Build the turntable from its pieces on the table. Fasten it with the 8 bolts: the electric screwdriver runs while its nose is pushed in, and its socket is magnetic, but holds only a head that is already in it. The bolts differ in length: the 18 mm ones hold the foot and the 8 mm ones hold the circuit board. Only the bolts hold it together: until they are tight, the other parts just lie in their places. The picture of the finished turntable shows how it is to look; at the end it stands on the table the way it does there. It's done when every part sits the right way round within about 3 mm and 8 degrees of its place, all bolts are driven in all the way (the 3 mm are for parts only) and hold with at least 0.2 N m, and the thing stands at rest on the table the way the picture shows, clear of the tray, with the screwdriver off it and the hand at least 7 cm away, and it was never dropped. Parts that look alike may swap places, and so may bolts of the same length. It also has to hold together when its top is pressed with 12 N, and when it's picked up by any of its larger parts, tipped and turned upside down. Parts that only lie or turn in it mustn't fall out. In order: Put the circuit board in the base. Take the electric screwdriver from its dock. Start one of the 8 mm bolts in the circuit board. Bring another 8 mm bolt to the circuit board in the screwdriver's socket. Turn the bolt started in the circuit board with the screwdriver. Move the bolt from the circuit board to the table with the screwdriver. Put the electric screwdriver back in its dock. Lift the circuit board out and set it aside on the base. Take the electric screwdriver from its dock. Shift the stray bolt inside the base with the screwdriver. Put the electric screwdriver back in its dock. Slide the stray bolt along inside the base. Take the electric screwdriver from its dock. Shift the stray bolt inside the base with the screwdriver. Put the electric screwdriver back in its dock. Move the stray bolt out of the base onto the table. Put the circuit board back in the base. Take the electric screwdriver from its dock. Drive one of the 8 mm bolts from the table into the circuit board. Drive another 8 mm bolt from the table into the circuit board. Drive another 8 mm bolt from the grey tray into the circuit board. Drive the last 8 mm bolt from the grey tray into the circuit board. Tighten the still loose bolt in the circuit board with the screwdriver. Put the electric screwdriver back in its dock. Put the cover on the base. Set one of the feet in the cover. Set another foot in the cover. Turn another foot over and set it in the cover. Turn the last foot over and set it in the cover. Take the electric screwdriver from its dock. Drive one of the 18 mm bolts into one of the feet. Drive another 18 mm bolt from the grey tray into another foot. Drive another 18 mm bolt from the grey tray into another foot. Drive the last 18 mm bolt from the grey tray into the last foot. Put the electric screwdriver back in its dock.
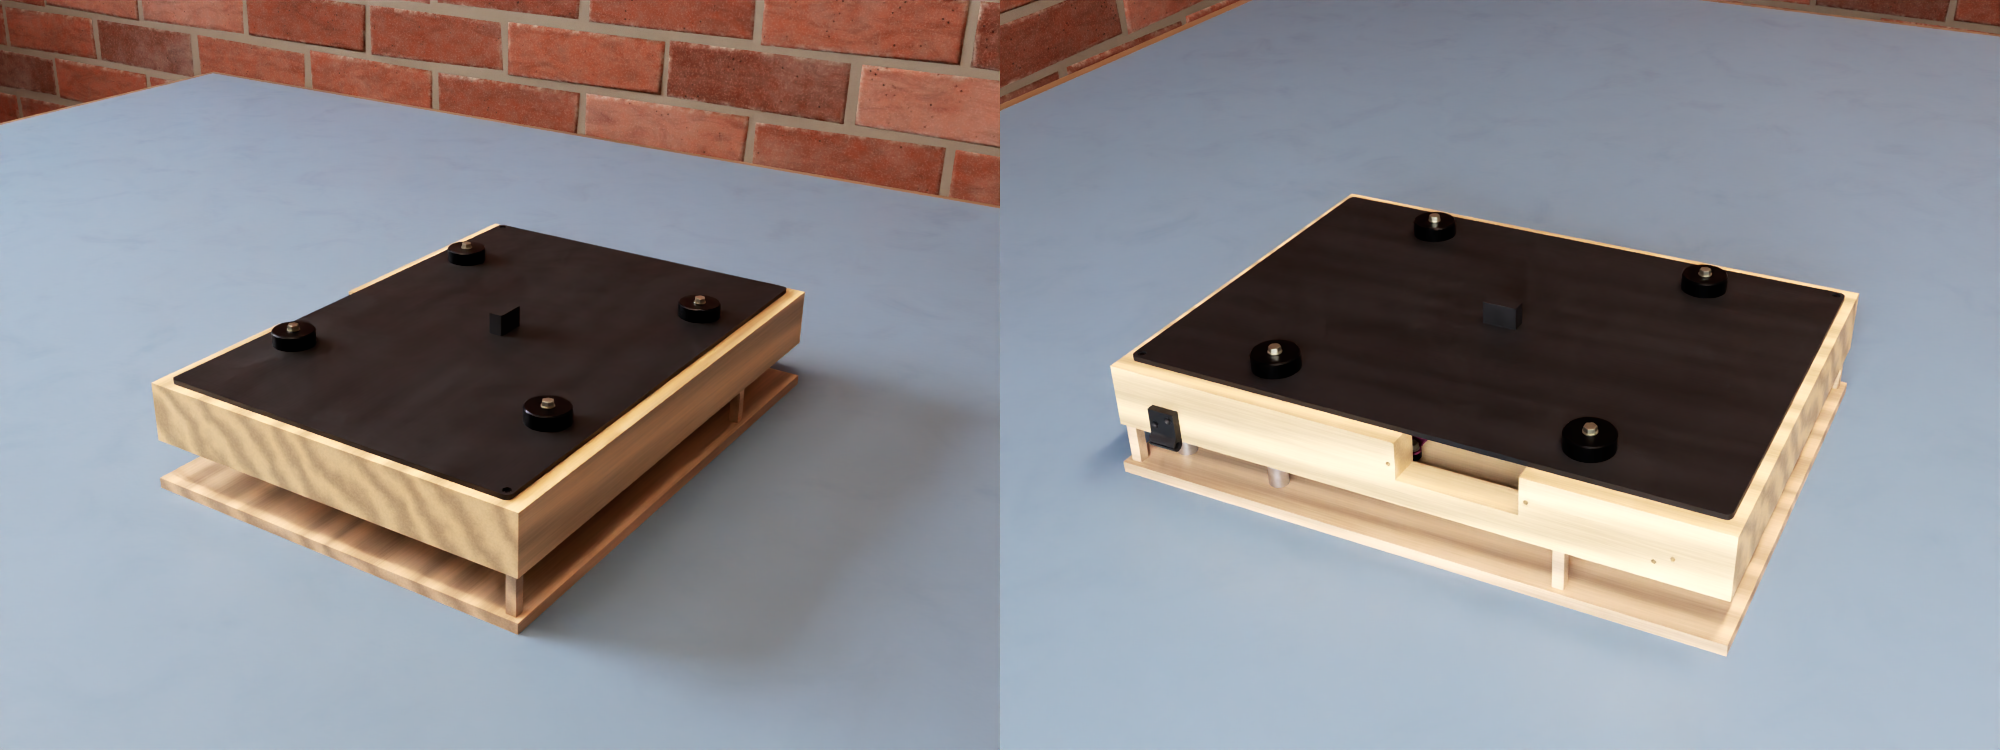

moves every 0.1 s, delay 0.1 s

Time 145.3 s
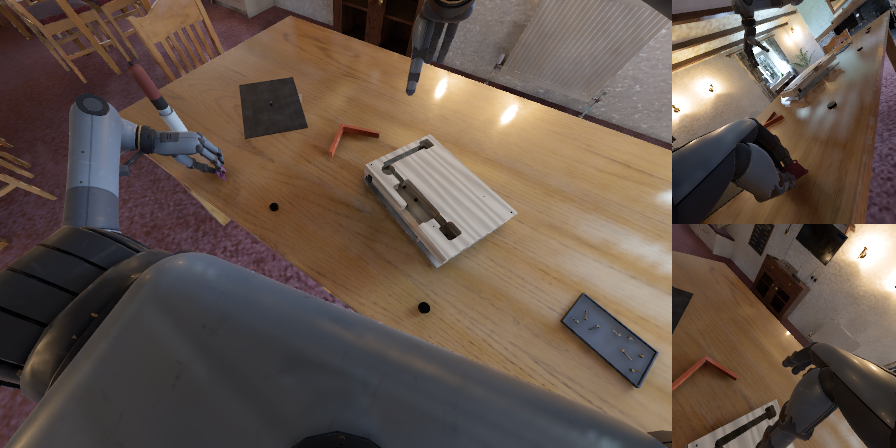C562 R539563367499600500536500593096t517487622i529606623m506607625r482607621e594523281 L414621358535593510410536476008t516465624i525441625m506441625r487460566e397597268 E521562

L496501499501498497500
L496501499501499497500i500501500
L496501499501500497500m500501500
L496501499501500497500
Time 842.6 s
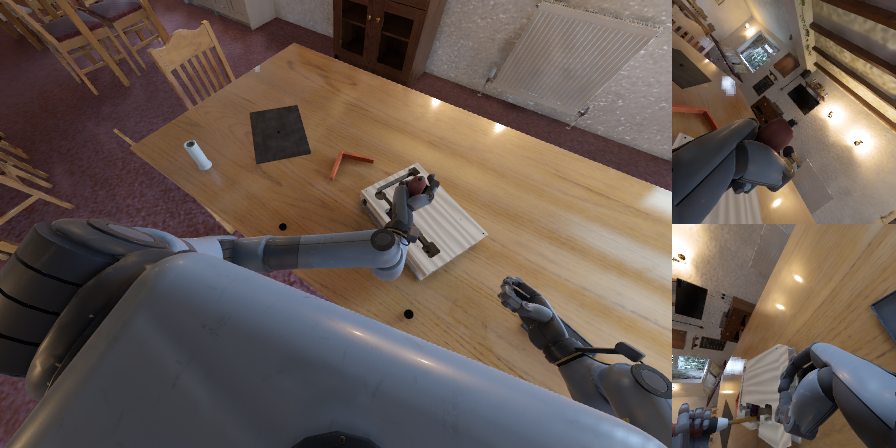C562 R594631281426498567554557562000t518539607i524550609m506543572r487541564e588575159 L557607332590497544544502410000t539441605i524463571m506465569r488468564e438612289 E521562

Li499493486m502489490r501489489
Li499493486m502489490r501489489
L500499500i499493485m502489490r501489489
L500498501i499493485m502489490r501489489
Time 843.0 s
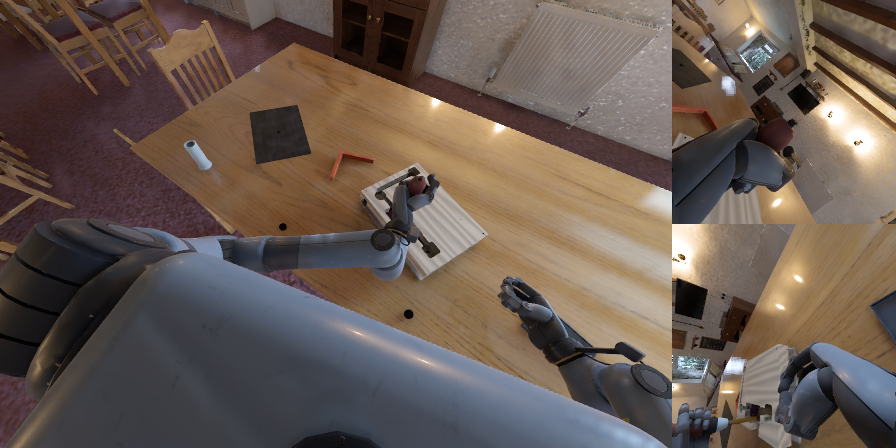C562 R594631281426498567554557562000t518539607i524550609m506543572r487541564e588575159 L557607332590497544544502410000t539441605i524463571m506465569r488468564e438612289 E521562

L500496501i499493485m502489490r501489489
L500494500i499493485m502489490r501489489
L501493499499504501500i499493485m502489490r501489489
L501494497499508501500i499493485m502488491r501489489
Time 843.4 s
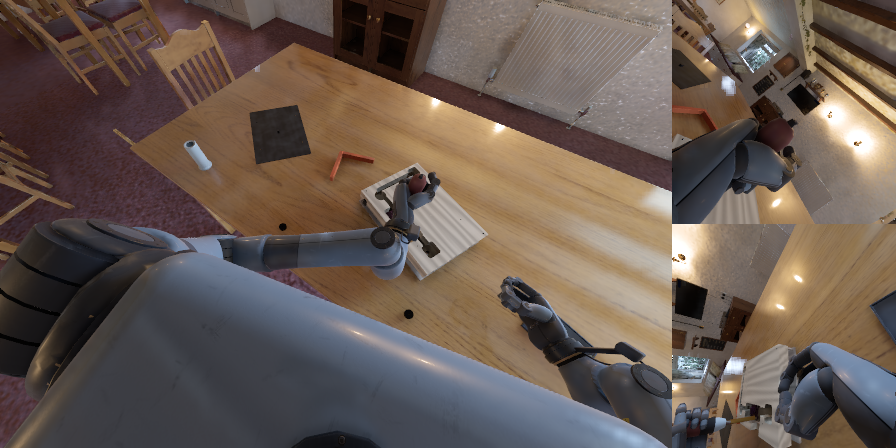C562 R594631281426498567554557562000t518539607i524550609m506543572r487541564e588575159 L557605332591497542542501409000t539441605i524463571m506465569r488468564e437612290 E521562

L500496495500513500500i499493485m502488491r501489489e483488515
L500497492500517500500i499493485m502488491r501489489
L501498492500518501500i499493485m502489490r501489489
L501498493500518501500i499493485m502489490r501489489
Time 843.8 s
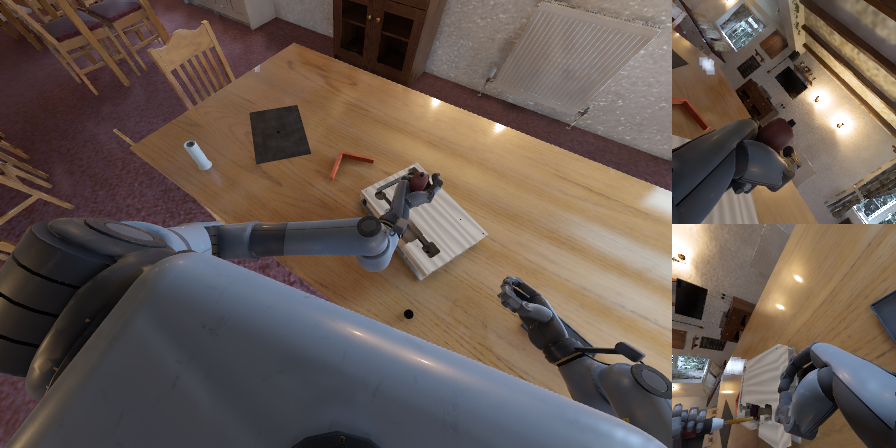C562 R594631281426498567554557562000t518539607i524550609m506543572r487541564e588575159 L558604329598497520520501402000t539441605i524463570m506464570r488468565e429606297 E521562

L500498493500519501500i499492486m502489490r501489488
L499498493500519501500i499492486m502489490r501489488
L499499493500519501500i499492486m502489490r501489488
L499500493500518501500i499492486m502489490r501489488
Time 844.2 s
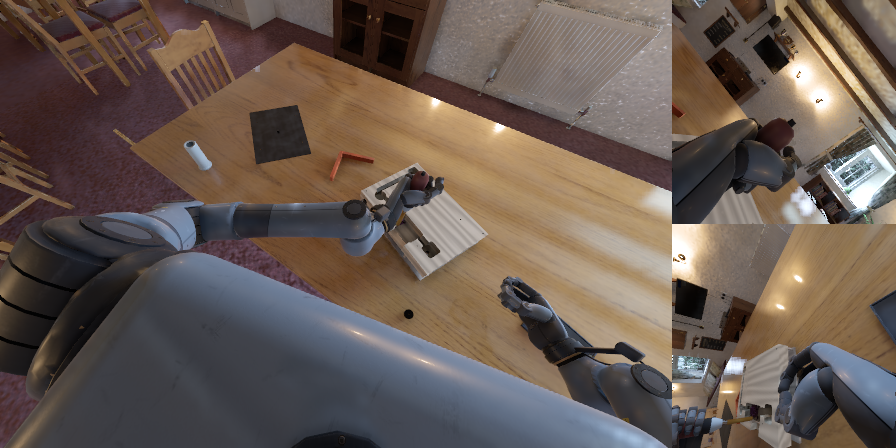C562 R594631281426498567554557562000t518539607i524550609m506543572r487541564e588575159 L559603325600497492492501400000t539441605i524463570m506464570r488468565e422598303 E521562

L498500493500519501500i499492486m502489490r501489488
L497500493500519501500i499492486m502489490r501489488
L497500494501518501500i499492486m502489490r501489488
L496499495501518500500i499492486m502489490r501489488
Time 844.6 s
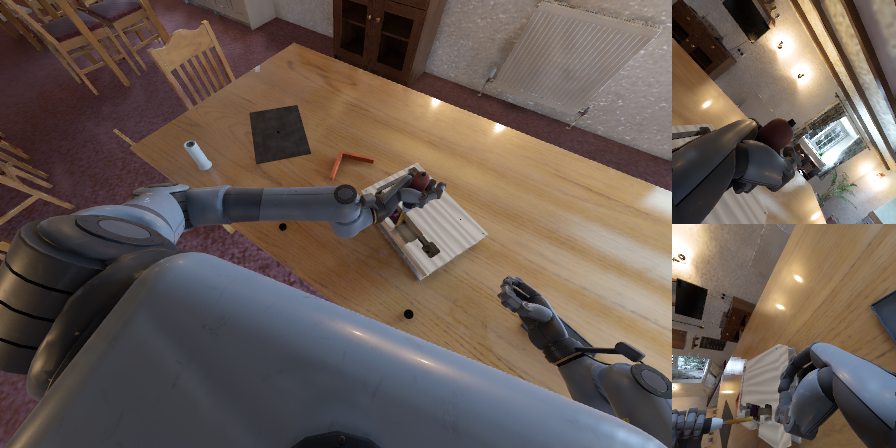C562 R594631281426498567554557562000t518539607i524550609m506543572r487541564e588575159 L558604321593497465465501406000t539441605i524463570m506464570r488467565e418592307 E521562

L496498495500519500500i499492486m502489490r501489488
L495500494500519501500i499492486m502489490r501489487
L494500495501518501500i499492486m502489490r501489487
L494501495501518501500i499492486m502489490r501489487
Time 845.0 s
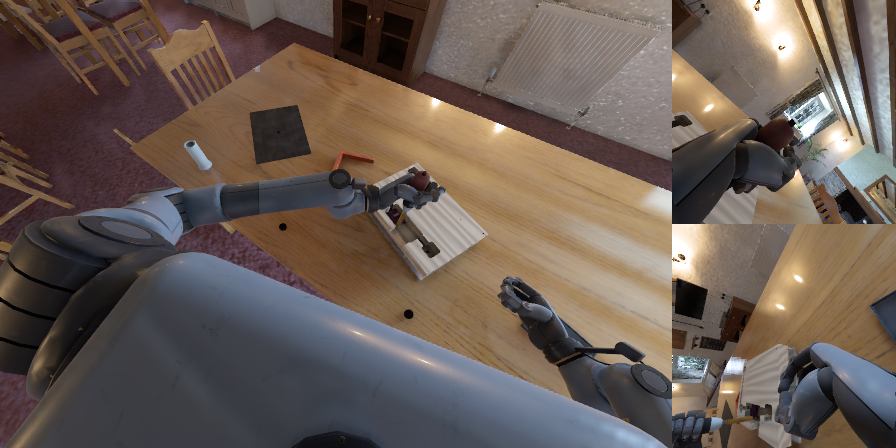C562 R594631281426498567554557562000t518539607i524550609m506543572r487541564e588575159 L555603318580497440440501420000t539441605i524463570m506464570r488467565e418595304 E521562

L494501496500518501500i499492486m502489490r501489487
L494500496500518500500i499492487m502489490r501489487
L494499497501519500500i499492487m502489490r501489487
L495499497501519500500i499492487m502489490r501489487
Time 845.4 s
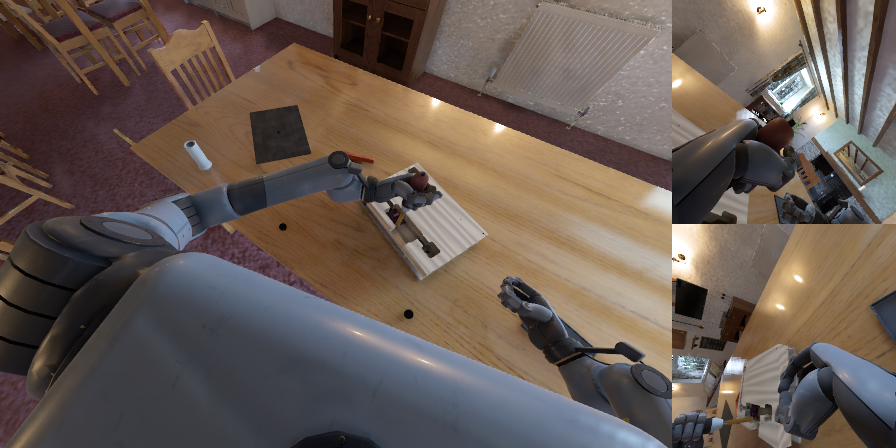C562 R594631281426498567554557562000t518539607i524550609m506543572r487541564e588575159 L552604315560497420420501440000t539441605i524463570m506464569r488468565e423598304 E521562

L495498498501518500500i499492487m502490489r501489487e517495515
L494498498501518501500i499492487m502490489r501490487
L494498498501519501500i499492487m502489490r501490487
L494499498501518502500i499492487m502489490r501489487
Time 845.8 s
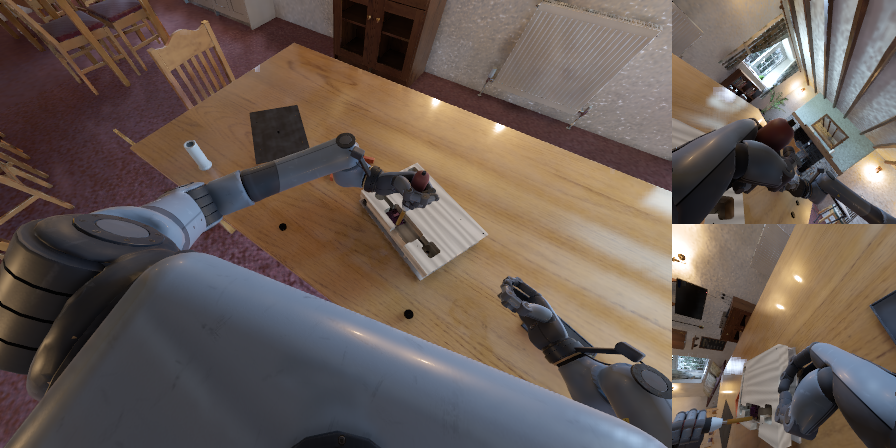C562 R594631281426498567554557562000t518539607i524550609m506543572r487541564e588575159 L549603314535497407407501464000t539441605i524463570m506464569r488468564e431596310 E521562

L497500496501517504500i499492487m502489490r501489487
L501501494502517506500i499492487m502489490r501489487
L505501492503516508500i499492487m502489490r501489487
L508502492504515510500i499492487m502489490r501489487
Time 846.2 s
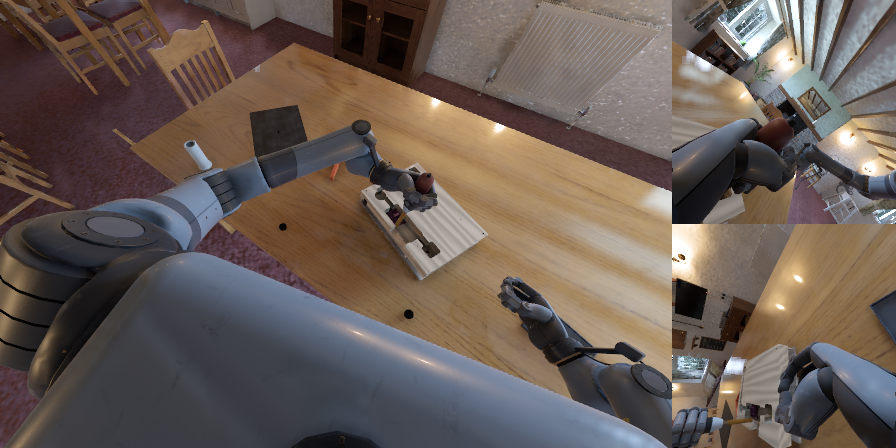C562 R594631281426498567554557562000t518539607i524550609m506543572r487541564e588575159 L548604311511500401401493489000t539441605i524463570m506464569r488468564e440592316 E521562

L509501492505515510500i499492487m502489490r501489488
L508501492505514508500i499492487m502489490r501489488
L506501494504510506500i499492487m502489490r501489488
L503501497503506504500i499492487m502489490r501489488
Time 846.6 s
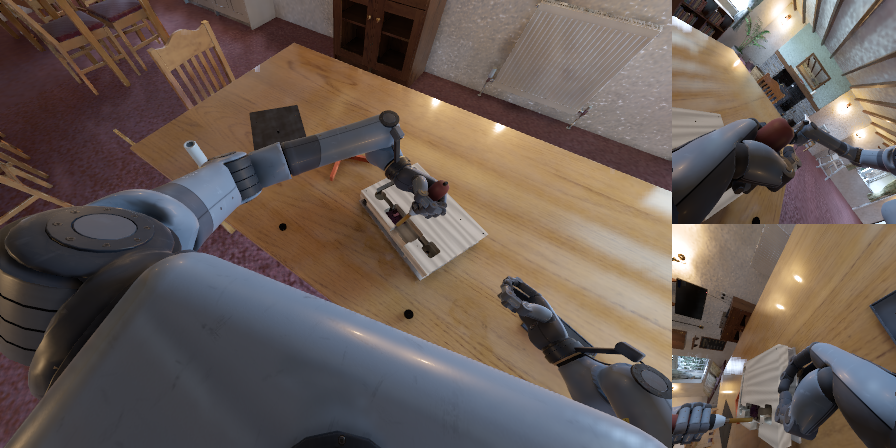C562 R594631281426498567554557562000t518539607i524550609m506543572r487541564e588575159 L551605308490505401402480508000t539441605i524463570m506464569r488468564e451587321 E521562

L501499499i499492487m502489490r501489488
L500499499502501500500i499492487m502489490r501489488
Li499492487m502489490r501489488
Li499492487m502489490r501489488
